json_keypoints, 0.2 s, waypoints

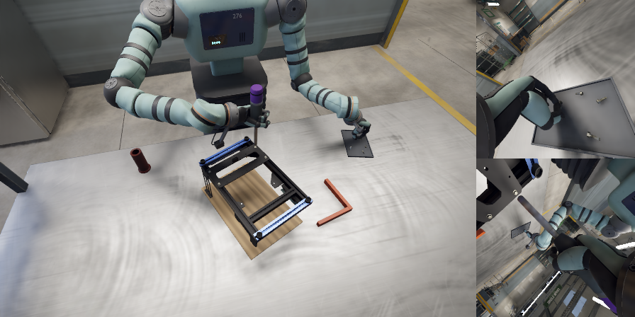R 495 55 269, 48 86 -17, -87 45 -19, 0, tips 30 55 85, 16 29 61, 5 27 61. L 405 466 10, 13 3 -99, 26 -97 0, 0, tips 15 -35 90, 16 -46 91, 6 -37 55. Base. Camera 993 -133 744, -63 10 -77, 20 98 -4
{"right": {"points": [437.7, -48.1, 289.4, 503.7, 51.0, 271.3, 486.2, 59.9, 267.6], "thumb": [30.4, 54.7, 85.5], "index": [16.2, 28.5, 61.5], "middle": [4.9, 27.3, 61.1]}, "left": {"points": [388.7, 461.9, 128.5, 407.5, 456.4, 9.7, 402.3, 475.7, 9.7], "thumb": [15.1, -34.5, 89.7], "index": [15.8, -45.5, 90.7], "middle": [5.5, -36.9, 54.8]}, "base": [0.0, 0.0, 0.000]}

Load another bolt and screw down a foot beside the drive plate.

{"right": {"points": [436.9, -54.0, 309.1, 502.8, 45.0, 290.0, 485.3, 53.9, 286.3], "thumb": [28.1, 58.5, 82.9], "index": [17.5, 37.5, 45.5], "middle": [3.9, 39.3, 46.1]}, "left": {"points": [388.6, 441.3, 143.2, 414.2, 435.4, 25.7, 413.4, 455.4, 26.2], "thumb": [15.1, -36.2, 89.2], "index": [15.8, -42.9, 89.4], "middle": [5.5, -36.9, 54.7]}, "base": [0.0, -0.9, 0.000]}
